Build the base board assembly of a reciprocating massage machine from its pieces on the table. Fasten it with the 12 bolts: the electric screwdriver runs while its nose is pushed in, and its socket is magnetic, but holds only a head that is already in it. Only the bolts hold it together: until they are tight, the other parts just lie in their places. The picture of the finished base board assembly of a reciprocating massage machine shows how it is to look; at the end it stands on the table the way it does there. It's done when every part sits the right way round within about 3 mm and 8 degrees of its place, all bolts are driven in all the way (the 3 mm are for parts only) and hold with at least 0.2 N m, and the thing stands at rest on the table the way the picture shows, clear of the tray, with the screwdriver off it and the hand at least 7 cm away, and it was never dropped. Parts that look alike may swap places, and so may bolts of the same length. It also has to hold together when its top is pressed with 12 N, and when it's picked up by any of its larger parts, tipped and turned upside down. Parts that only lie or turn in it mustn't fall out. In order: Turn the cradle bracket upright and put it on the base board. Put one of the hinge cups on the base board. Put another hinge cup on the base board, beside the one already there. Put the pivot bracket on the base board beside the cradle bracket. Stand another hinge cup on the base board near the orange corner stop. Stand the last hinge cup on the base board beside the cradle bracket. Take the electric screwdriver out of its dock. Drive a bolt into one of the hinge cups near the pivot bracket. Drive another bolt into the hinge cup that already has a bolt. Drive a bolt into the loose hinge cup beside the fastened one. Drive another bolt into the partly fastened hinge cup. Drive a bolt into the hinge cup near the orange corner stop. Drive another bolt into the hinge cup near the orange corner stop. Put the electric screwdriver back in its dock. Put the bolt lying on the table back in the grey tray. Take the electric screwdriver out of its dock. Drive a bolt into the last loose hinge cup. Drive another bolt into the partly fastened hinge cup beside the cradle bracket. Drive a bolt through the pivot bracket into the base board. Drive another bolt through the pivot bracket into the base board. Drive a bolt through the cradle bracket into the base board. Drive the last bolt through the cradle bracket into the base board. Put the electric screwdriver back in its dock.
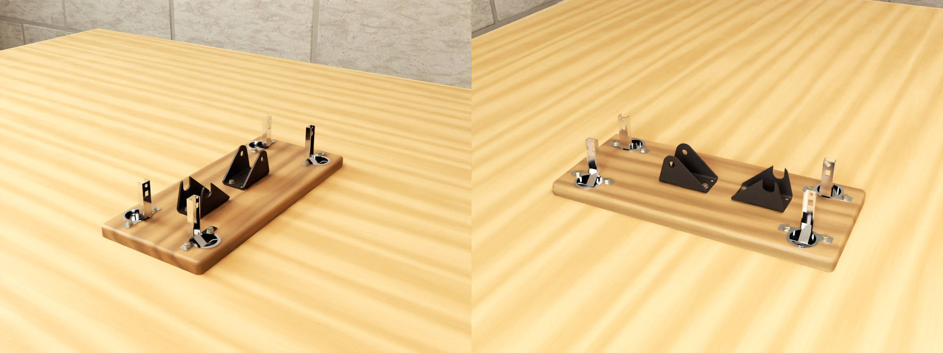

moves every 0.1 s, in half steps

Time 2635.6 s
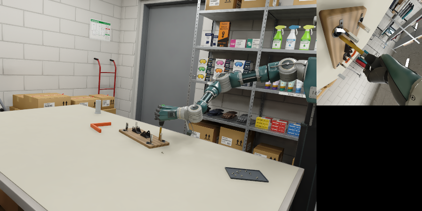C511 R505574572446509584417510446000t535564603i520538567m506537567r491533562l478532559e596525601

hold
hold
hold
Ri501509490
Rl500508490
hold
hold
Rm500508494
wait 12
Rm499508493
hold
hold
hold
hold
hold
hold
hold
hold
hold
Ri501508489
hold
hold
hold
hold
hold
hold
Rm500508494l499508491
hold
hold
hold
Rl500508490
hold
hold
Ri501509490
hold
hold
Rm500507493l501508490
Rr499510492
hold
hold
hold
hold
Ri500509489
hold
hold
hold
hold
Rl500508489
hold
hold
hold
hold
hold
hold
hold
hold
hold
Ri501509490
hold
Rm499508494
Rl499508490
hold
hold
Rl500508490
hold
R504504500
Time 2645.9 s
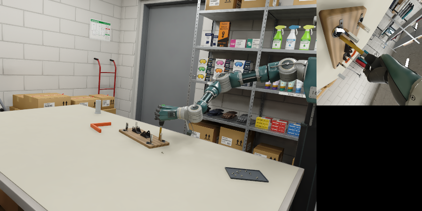C511 R505574572446509584417510446000t535564603i520538567m505537567r491534562l478532559e596525601

hold
hold
Rl500508490
Ri500509489
hold
hold
Rm499508494
hold
hold
hold
hold
Rr499510491l499508490
hold
hold
Rm500508493l500508490
hold
hold
Ri501509489
Rr499510492
hold
hold
hold
hold
Rl501508490
hold
hold
hold
hold
Rr498510492
Rl500508490
Rm500508494
hold
hold
hold
Rr499510492
hold
hold
hold
Rm500507493
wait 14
Rm499508494
hold
Rl499508490
hold
hold
Rl500508490
hold
hold
hold
hold
hold
Ri501509490m500508493
hold
hold
Rl501508490
hold
hold
hold
hold
Rl500508490
hold
hold
hold
hold
hold
hold
hold
hold
hold
hold
hold
hold
Ri501508489
hold
hold
hold
hold
Ri500509489
hold
hold
hold
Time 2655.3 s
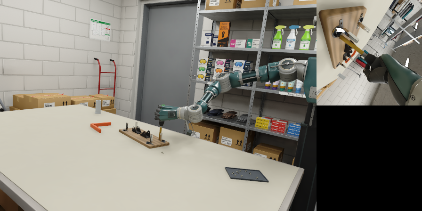C511 R505574572446509584417510446000t535564603i520538567m505537567r491534562l477532559e596525601

hold
hold
Rl499508490
hold
hold
Rl500508490
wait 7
Ri501509489
Rl501508490
hold
hold
hold
hold
hold
Rl500508490
hold
hold
hold
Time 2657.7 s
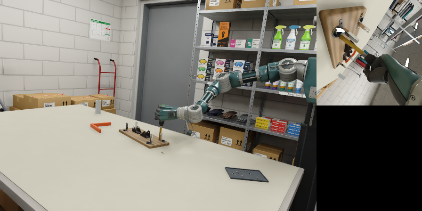C511 R505574572446509584417510446000t535564603i520538567m505537567r491534562l478532559e596525601

hold
hold
hold
hold
hold
hold
hold
hold
hold
hold
Rm500508493
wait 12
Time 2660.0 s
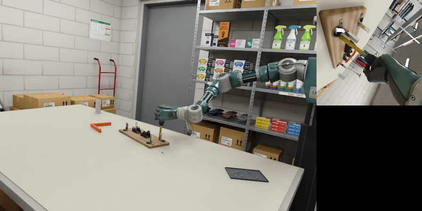C511 R505574572446509584417510446000t535564603i520538567m506537567r491534562l478532559e596525601

Rl499508490
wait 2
Rl500508490
R504504500502500499500
R505500502501500502500
R509498505498500505500
R517500508494500511500
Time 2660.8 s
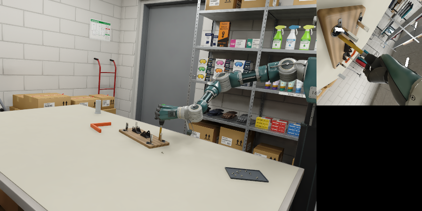C511 R505573573446509584417509446000t535564603i520538567m506537567r491534562l477532559e596524602

R526502515489500520500
R534504518483500527500
R537508521483500531500i501509490
R536508519483500531500
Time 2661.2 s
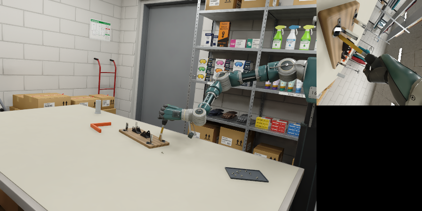C511 R510574576445510583417490446000t535564603i520538567m506537567r491534562l478532559e598523606

R534508518483500527500
R525494513489500520500l501508490
R517476508494498511500
R508456503500498504500
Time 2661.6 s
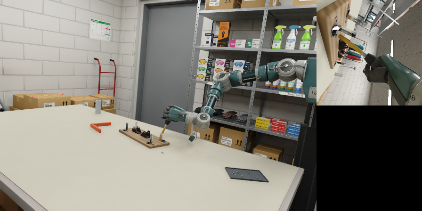C511 R516573579442508581421470447000t535564603i520538567m506537567r491534562l478532559e599523608

R501444502503496501500
R501442493504494498500m499508494l500508490
R510446483504492498500
R524460464506488498500
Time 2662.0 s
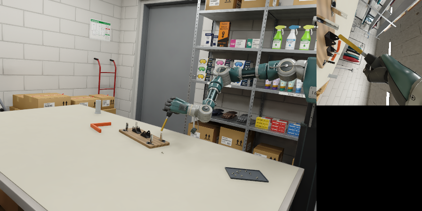C511 R516562578439506579423472442000t535564603i520538567m505537567r491534562l478532559e599515612

R537478445507484497500
R545492433510482498500
R550496429510482498500
R551496426509482496500
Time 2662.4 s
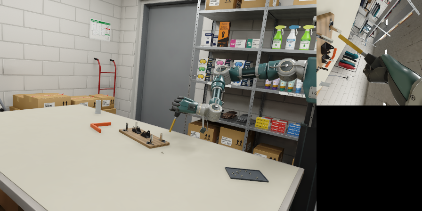C511 R525559564429502570431478431000t535564603i520538567m505537567r491534562l478532559e598515611

R553496425509482496500e494514485
R553496425509482496500
R552498423507482497500i500508489m500507493
R552498423507480495500
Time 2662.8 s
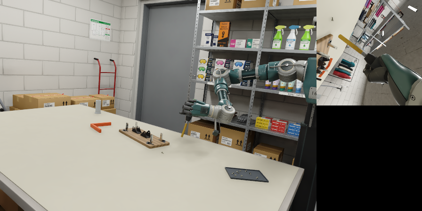C511 R535559546420499560441485421000t535564603i520538567m505537567r491534562l478532559e597520608

R552498423508480494500
R553498425507480497500
R553502425507480495500
R552502423507480495500l499508490
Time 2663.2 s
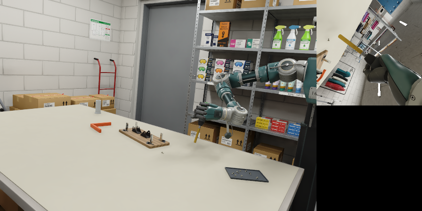C511 R546559529412499547453492412000t535564603i520538567m505537567r491534562l478532559e597526603

R554500423507480495500
R554500423507480495500
R555502425507480495500e497526462
R554502423506480493500
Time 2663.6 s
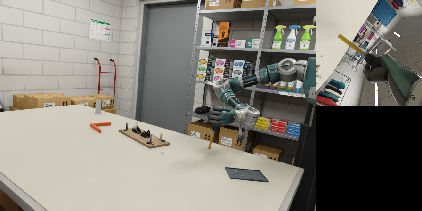C511 R557560512406500534466499406000t535564603i520538567m505537567r491534562l477532559e597533595

R553502421506480493500
R554502423506480493500l500508490
R554502423506480493500
R555502425506480493500e502520454
